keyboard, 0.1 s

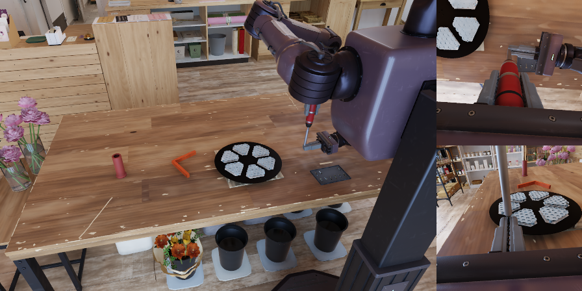R 376 763 1066, -97 13 -19, -19 0 98, 2. L 367 586 1064, 0 100 0, 98 0 20, 29. Base. Camera 1644, -1 58 82, 100 1 0

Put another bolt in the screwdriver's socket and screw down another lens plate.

R> x1 L> f1 s1 x29
